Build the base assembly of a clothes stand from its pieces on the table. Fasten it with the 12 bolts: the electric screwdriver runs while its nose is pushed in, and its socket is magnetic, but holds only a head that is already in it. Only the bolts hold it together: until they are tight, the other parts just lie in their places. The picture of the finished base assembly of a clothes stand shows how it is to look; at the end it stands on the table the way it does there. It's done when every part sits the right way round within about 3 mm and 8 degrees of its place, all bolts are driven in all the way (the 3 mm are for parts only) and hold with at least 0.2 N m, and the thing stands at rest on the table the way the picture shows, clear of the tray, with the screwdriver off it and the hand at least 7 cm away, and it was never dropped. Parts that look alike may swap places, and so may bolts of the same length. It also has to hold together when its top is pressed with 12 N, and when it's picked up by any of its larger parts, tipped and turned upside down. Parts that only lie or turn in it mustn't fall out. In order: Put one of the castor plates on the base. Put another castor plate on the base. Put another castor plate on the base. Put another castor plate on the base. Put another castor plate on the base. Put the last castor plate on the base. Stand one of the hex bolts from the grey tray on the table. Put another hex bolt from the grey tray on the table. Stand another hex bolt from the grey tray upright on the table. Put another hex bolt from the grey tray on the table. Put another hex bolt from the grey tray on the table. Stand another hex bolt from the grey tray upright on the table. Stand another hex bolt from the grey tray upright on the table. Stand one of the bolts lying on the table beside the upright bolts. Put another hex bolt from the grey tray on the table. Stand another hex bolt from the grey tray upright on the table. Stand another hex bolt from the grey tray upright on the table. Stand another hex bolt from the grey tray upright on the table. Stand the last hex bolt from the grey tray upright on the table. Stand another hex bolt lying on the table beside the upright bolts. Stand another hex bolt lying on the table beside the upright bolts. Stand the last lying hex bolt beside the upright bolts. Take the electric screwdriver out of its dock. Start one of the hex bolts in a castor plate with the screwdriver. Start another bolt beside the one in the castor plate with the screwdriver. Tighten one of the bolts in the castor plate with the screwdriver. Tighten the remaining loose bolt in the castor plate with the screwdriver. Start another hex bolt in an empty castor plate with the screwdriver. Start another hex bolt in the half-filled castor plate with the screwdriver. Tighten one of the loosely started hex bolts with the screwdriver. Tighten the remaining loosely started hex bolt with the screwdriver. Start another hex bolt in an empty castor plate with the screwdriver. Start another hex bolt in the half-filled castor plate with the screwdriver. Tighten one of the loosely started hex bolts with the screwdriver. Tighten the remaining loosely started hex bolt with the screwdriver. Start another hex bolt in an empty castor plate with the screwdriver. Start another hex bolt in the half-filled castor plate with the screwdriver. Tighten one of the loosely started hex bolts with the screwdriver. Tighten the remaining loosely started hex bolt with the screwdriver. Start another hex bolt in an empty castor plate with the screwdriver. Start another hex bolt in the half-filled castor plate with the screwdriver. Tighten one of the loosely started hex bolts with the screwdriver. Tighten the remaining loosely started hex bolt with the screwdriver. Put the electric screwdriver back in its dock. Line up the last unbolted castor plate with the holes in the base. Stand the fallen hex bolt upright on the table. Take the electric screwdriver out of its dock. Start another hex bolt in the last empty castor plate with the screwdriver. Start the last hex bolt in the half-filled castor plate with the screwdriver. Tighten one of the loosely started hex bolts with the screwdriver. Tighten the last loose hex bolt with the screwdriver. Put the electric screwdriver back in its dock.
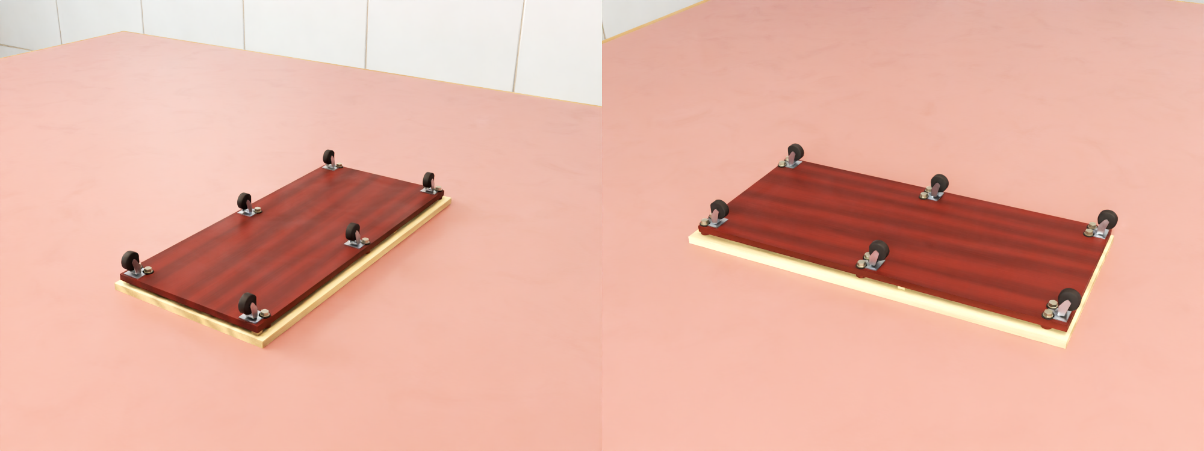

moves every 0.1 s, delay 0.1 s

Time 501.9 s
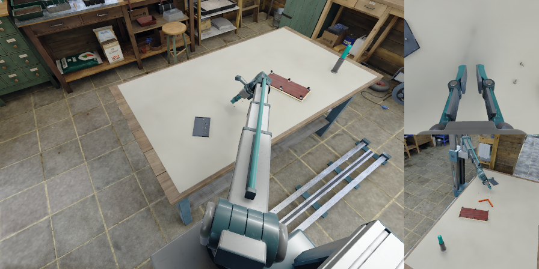C553 R547709471448581528559511580017e570658432

R478498478486535529500
R479498479485534529500
R479499479484533529500
R480498480483532529500
R480499480483532530500
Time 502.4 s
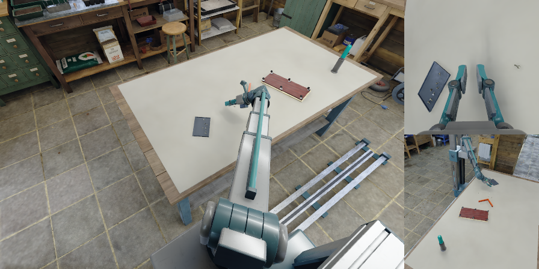C553 R538708463436564542577550540017e567665415

R480499480482531530500
R480500480481530531500
R481500480481529531500
R481500480481529532500
R482500480480528532500
